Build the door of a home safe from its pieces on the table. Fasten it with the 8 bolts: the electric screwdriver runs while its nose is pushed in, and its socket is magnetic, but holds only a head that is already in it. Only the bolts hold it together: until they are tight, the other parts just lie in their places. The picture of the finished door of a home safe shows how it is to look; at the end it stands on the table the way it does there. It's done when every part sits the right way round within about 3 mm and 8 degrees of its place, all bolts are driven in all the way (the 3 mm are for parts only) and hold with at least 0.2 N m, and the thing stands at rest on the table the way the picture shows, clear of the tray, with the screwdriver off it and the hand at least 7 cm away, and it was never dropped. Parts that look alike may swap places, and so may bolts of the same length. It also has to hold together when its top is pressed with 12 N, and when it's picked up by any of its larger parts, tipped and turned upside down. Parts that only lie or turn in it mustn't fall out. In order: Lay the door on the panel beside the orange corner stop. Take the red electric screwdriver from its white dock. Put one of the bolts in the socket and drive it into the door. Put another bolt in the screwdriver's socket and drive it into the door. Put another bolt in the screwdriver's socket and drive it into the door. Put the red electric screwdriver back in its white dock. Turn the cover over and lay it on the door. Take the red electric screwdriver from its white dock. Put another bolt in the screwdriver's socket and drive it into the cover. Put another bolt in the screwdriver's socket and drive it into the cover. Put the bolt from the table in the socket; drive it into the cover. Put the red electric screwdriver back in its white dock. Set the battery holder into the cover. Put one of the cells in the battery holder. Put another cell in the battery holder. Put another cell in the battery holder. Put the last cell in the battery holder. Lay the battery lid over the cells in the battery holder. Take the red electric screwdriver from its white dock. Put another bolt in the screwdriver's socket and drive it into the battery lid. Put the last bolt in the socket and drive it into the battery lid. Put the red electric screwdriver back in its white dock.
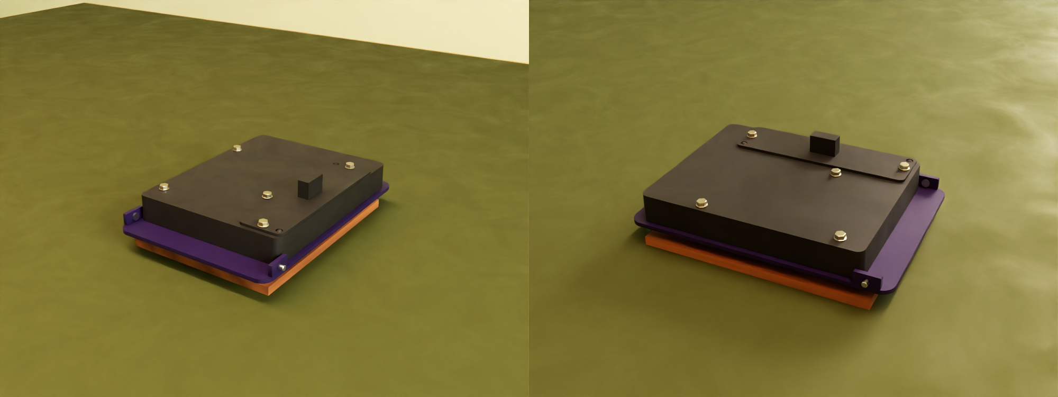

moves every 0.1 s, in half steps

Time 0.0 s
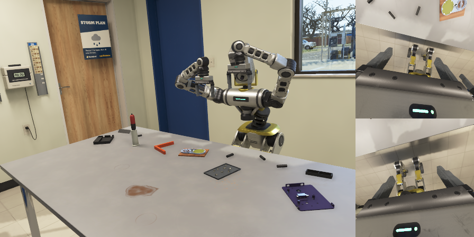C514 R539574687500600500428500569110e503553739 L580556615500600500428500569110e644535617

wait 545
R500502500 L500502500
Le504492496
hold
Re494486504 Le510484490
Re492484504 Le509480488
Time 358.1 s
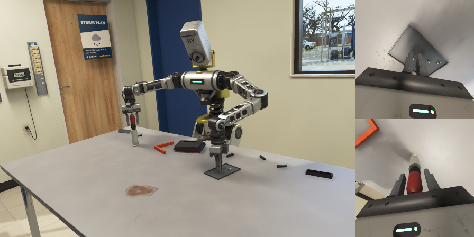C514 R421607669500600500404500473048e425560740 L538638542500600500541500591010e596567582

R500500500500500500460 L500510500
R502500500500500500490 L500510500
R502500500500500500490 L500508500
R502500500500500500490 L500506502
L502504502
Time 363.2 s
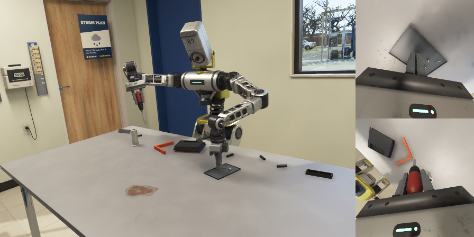C514 R441570643517597486407511465030e425540721 L538636542500600500541500591002e597566582

R570500407481492483500
R570504407481494483500
R570500407481494483500
R568500411483494485500
R562500421483494487500
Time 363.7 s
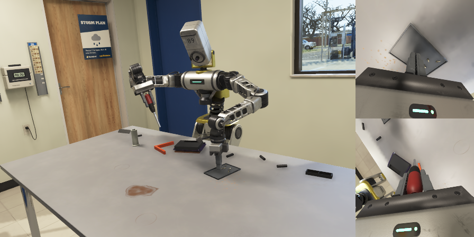C514 R460570619533591473412519457030e429543703 L538636542500600500541500591002e596565582

R551500436485494489500
R534500454490496490500
R521500471494498494500
R509498486
hold
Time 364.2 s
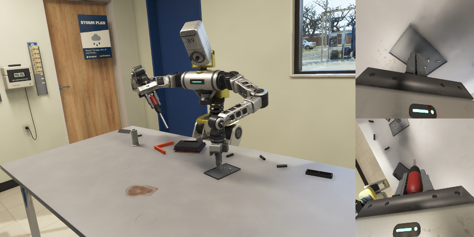C514 R467570610539587468414521453030e432546695 L538636542500600500541500591002e596565582

hold
hold
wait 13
R500500500502504498500 L498494502502496500500
R502502498504510496500 L496490504502492502500
R502506496508520492500 L488486511504482504500
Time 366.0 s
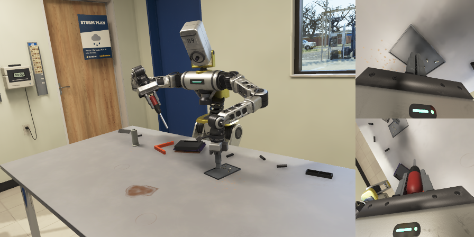C514 R467571610539587468412524458030e433546695 L537635542499600501537500593002e596565582

R504508496512530489500 L483484519508472506500
R504508494517540485500 L473482529512458507500
R506510494519546483500 L466484538514444509500
R506512492521546483500 L462486542518438509500
R506514492519544483500 L460488542520436509500
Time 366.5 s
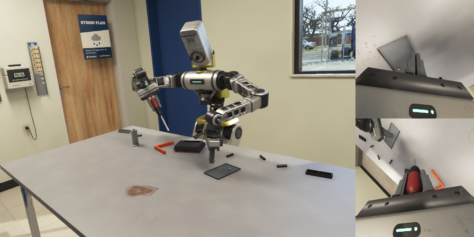C514 R468574608538587468408540498030e433547693 L529631551489599511492488599002e597566582

R508518490515538485500 L460488544522434509500
R510522490512530489500 L460486544524434507500
R508518494508518494500 L460486542528434505500e500500498
R504510496e502498498 L458488542530436503500
R502504498 L458486542530436501500e498504500
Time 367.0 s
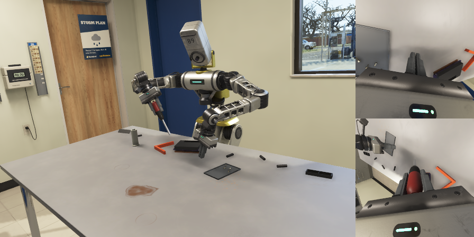C514 R470578606538587468413546519030e434548692 L518627562474594523440465572002e596566582

R502500498500500500500 L458486544532438500500
R502506500 L460490544534440498500
R502500498500502498500 L460486542536440496500
R504504498 L460488544538440494500
R502504498 L458486542540442494500
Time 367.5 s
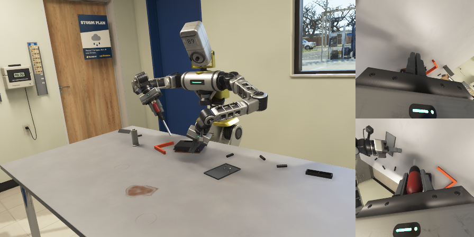C514 R471580606539586468413546520030e434549692 L507624574460585534413453515002e595569582

R502504498 L458486540542444492500
R502504498 L460486542542446492500
R504504500 L460484542544446490500e492504500
L460484542545448488500
R500500500500502500500 L460484540547450488500
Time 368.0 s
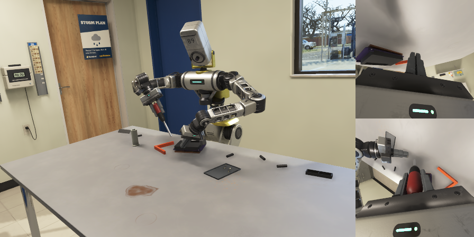C514 R471581605539586468413546520030e434550691 L497620584449575543415465460002e593571582

R500502498 L460486542549452486500
R502502498500500500500 L464486538545458486500
L471490531537466488500
R500500500 L481494521528474493500
R502500500 L487494515520482495500
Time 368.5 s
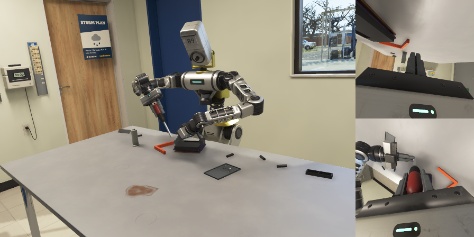C514 R472581605538587468414546520030e434550691 L488617593440563550435497424002e591574583

R502502500 L492496508
hold
L500500500500500500500
L500500500
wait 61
R506502500502500502500
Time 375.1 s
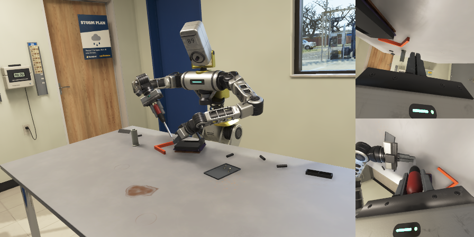C514 R472582605538587468414546520030e434550691 L488617593439562550436499423002e591574583

R514506499504500504500
R514508499502500504500
R508508498
R504508498500500500500
hold
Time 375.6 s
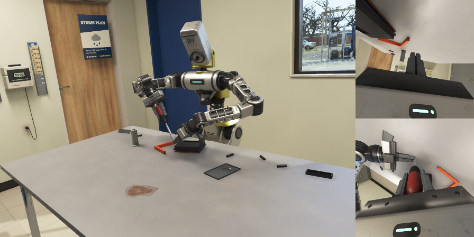C514 R474584604536588469412543521030e436550689 L487617593439562550436499423002e591574583

R502502498
R502502500498498500500
R502502500492482506500
R502500500485462513500e500498500
R500500500481452517500
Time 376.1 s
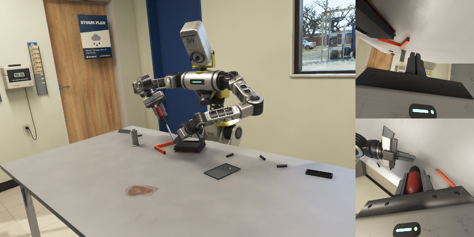C514 R475585604536588470409540507030e436550689 L488617593439562550436499423002e591574583

R500500500479450517500
R498500500481450517500
R498498500481450517500
R500500500479450517500
R500500502479450519500
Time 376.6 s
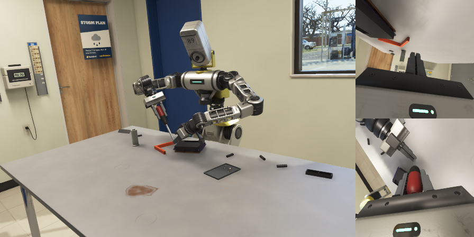C514 R474585604537588470412522458030e436552689 L487617593439562550436499423002e591574583

R500498502479452519500
R500498500481452517500e500496500
R500498500481450517500
R500498500481450519500
R500498500479450519500
